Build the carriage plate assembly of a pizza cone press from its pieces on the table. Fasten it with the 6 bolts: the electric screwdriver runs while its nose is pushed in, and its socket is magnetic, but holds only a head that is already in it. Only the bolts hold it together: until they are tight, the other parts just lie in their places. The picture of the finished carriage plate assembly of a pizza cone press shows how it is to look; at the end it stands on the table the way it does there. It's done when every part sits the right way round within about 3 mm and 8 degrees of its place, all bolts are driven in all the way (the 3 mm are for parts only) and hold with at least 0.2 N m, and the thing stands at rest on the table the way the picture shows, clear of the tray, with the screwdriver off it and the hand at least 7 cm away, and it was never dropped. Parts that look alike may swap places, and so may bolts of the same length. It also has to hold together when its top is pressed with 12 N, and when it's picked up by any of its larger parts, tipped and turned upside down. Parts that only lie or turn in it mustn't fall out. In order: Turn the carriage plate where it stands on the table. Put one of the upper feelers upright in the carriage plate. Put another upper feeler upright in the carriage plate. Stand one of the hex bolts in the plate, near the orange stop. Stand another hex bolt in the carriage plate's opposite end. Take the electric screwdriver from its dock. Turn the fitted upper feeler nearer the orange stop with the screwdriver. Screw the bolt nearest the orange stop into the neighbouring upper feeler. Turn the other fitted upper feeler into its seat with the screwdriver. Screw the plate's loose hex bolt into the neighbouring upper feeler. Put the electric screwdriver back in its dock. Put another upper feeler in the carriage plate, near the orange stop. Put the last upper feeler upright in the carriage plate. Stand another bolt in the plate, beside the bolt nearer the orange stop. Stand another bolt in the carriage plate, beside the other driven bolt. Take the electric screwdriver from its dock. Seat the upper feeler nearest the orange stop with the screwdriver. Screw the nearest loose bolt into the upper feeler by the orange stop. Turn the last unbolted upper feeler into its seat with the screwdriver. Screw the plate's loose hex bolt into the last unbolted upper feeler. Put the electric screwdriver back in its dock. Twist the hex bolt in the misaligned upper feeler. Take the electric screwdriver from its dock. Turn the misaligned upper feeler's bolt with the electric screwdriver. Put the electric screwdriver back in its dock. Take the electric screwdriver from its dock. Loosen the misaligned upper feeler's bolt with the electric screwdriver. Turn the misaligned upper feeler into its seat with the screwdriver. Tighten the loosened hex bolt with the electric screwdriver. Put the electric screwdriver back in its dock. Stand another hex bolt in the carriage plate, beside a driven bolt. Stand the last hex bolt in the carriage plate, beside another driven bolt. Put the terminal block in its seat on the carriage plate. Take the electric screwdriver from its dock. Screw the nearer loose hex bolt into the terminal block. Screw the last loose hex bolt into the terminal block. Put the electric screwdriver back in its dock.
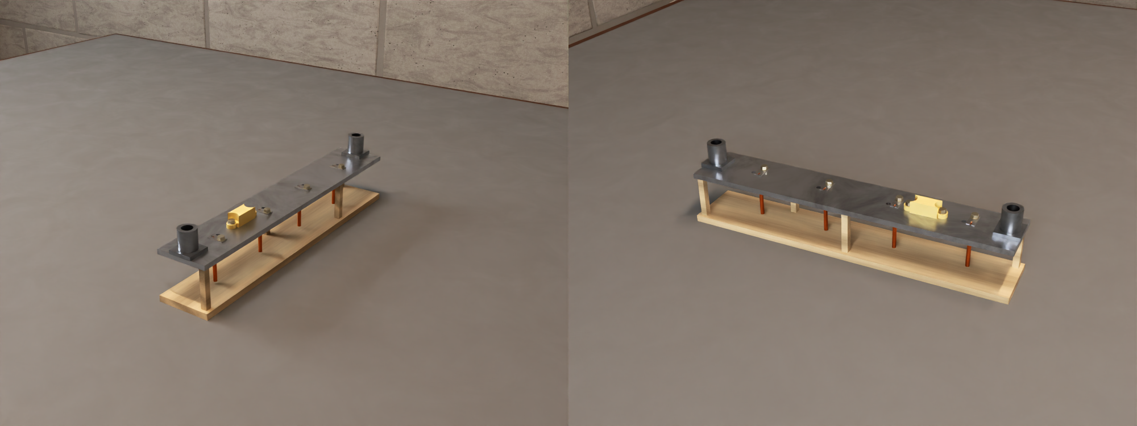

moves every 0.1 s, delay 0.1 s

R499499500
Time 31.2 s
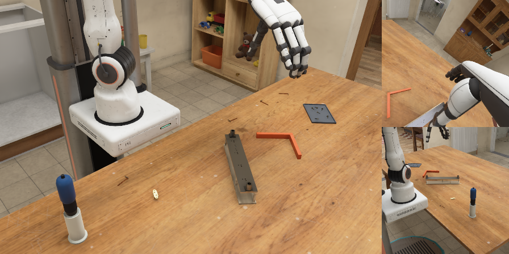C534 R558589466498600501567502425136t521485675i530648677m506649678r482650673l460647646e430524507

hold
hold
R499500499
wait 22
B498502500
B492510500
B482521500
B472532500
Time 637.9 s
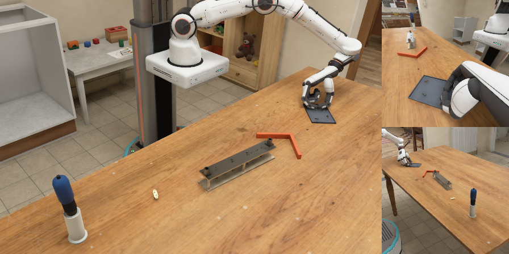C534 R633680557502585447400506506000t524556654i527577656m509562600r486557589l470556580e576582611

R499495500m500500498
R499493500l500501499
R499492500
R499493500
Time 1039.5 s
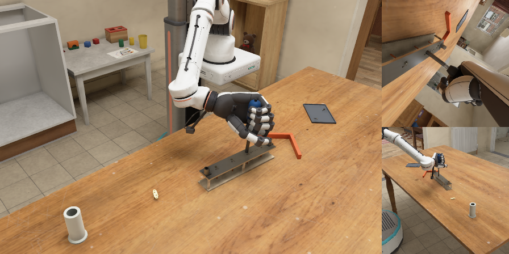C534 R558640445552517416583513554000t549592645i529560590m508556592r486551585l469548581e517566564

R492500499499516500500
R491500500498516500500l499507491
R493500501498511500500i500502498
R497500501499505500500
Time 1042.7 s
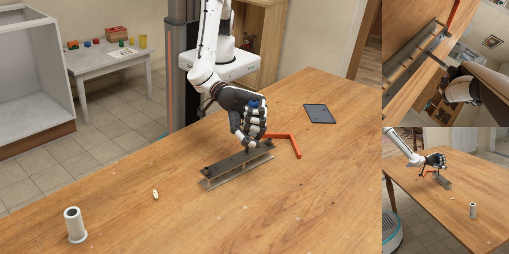C534 R546641442501518402599514503000t549592645i529560590m508556592r486551585l469549581e523549577

hold
Ri501501497
hold
Rm500510494
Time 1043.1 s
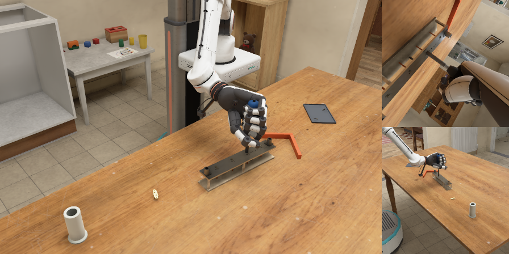C534 R546641442501518402599514503000t549592645i529560590m508556592r486551585l469549581e523549577

hold
Rr498509494
hold
Rl499507492
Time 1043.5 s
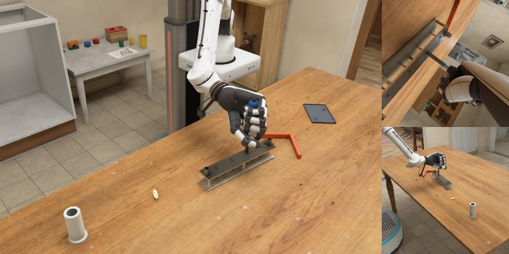C534 R546641442501518402599514503000t549592645i529560590m508556592r486551585l469549581e523549577

Ri500502496
Rm499509494
Rr499509493
hold
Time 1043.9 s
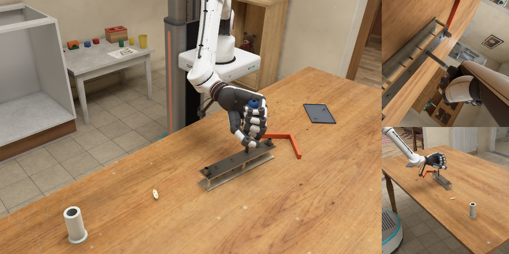C534 R546641442501518402599514503000t549592645i529560590m508556592r486551585l469549581e523549577

hold
hold
Rl500507492
hold
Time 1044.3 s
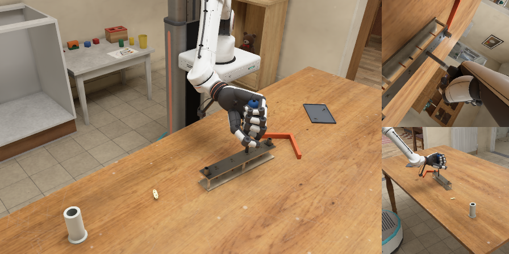C534 R546641442501518402599514503000t549592645i529560590m507556592r486551585l469549581e523549577

hold
hold
hold
Rm500509494r499509493
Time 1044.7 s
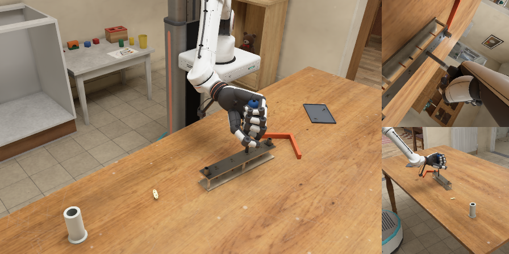C534 R546641442501518402599514503000t549592645i529560590m507556592r486551585l469549581e523549577

hold
hold
hold
hold
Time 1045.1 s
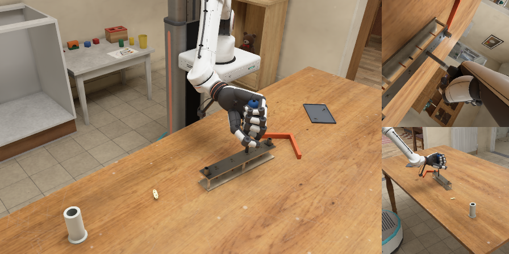C534 R546641442501518402599514503000t549592645i529560590m508556592r486551585l469549581e523549577

hold
hold
Rm500509493
hold
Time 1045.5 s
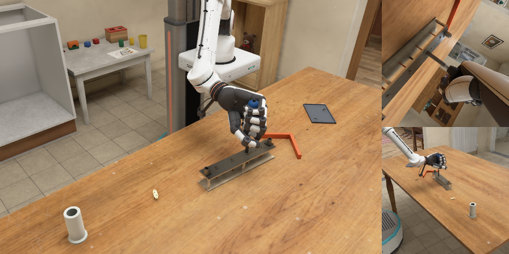C534 R546641442501518402599514503000t549592645i529560590m508556592r486551585l469549581e523549577

hold
hold
hold
hold
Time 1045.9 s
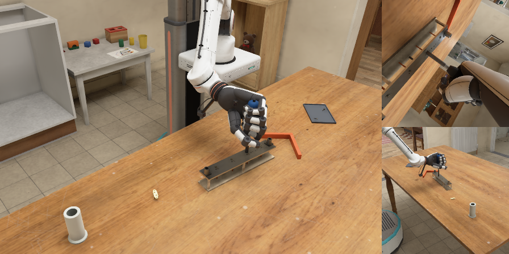C534 R546641442501518402599514503000t549592645i529560590m508556592r486551585l469549581e523549577

hold
R501499502
R500498501500500500500i499501497
R500498501
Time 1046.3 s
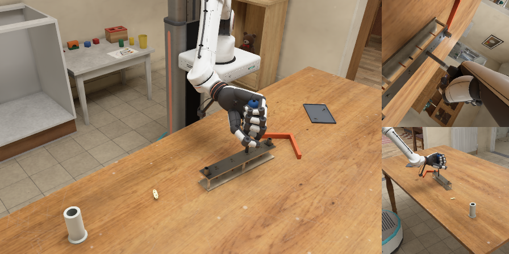C534 R546640442501518402599514503000t549592645i529560590m508556592r486551585l469549581e523549577

R501498501500499501500
R501499502500499501500
Rm500510494
Ri500501496l499507491
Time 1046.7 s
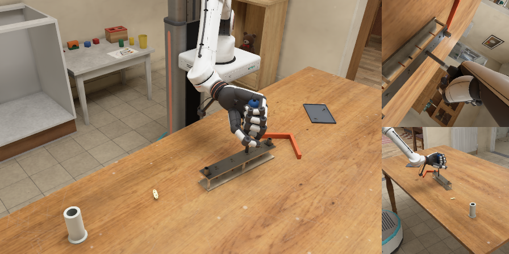C534 R546640442501518402599514503000t549592645i529560590m508556592r486551585l469549581e524549577

hold
Ri501501496
hold
R503498501500496500500
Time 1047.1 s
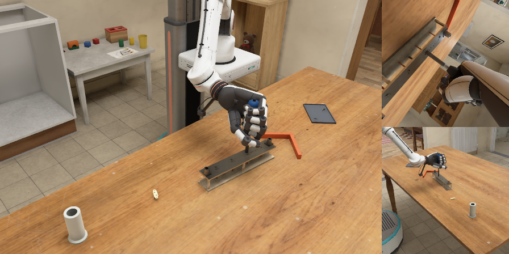C534 R546640442501518402599514503000t549592645i529559590m508556592r486551585l469548581e524549577

R506498500500491500500
R507498500500488500500
R506498501500487500500i500502497l500507492
R507497501500487500500r499509493
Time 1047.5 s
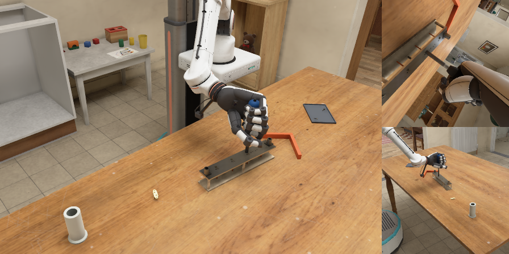C534 R548640442509518402598514511000t549592645i530559590m508556592r486551585l469548581e522551575

R507497502500487500500
R505497502500491500500
R501497501500496500500
Rm499509494
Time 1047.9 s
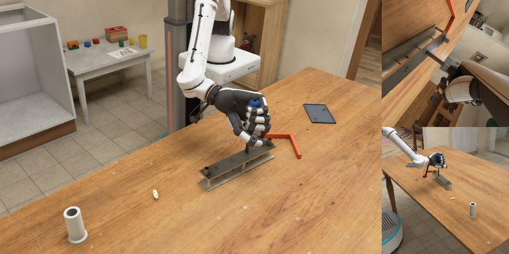C534 R552640443527518405595514530000t549592645i529560590m508556592r486551585l470549581e519556571

hold
hold
R502497501500497501500
R505497502500491501500
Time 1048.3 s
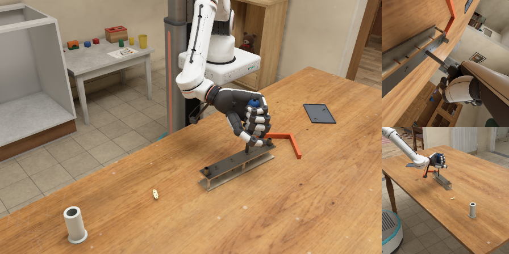C534 R552640443528517406594513530000t549592645i529560590m508556592r486551585l469549581e519556571

R507497503501487501500
R507498503501486500500
R506498502500488501500
R504498502500493501500
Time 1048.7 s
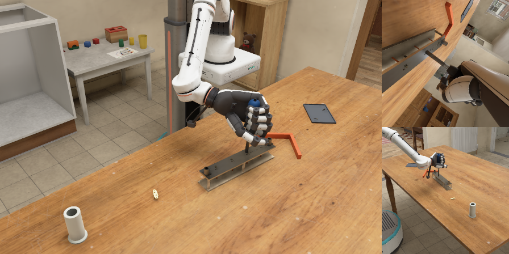C534 R555640444542517411589513544000t549592645i529560590m508556592r486551585l469549581e517561567

Ri499501497
hold
hold
R501498501500497501500l499507492
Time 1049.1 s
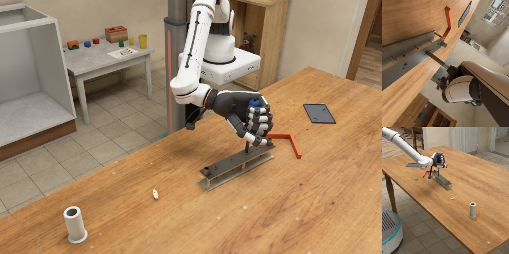C534 R556640445547517413586513549000t549592645i529560590m508556592r486551585l469549581e517564566

R505498502500491501500
R508497503500486501500
R509497504500483501500i500501497
R509498505499483500500
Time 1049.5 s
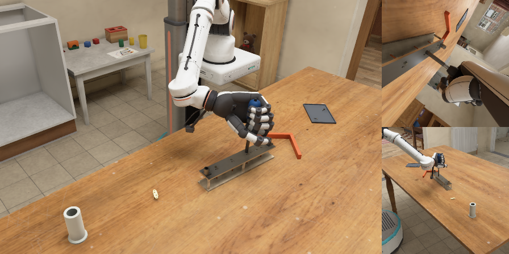C534 R558640446556518419580513558000t549592645i529560590m508556592r486551585l469549581e516568563

R510498506499483500500
R510498505499485501500m500509494
R506499503499491501500i501501497
hold
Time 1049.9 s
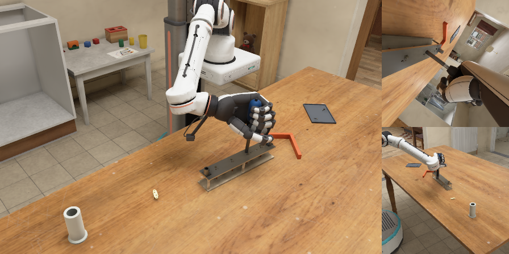C534 R563640449573518434565513575000t549592645i529560590m508556592r486551585l469549581e516581557

hold
R501498500499499500500
hold
hold
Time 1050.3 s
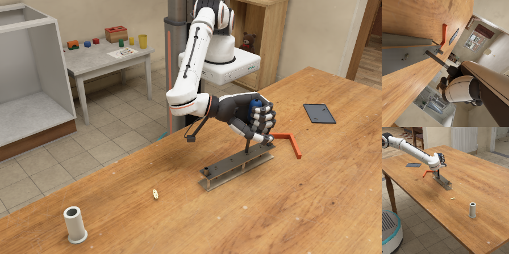C534 R563640449575518436563513577000t549592645i530559590m508556592r486551585l469549581e516583557

R501498501r498509493
Ri499502497l500507491
hold
hold
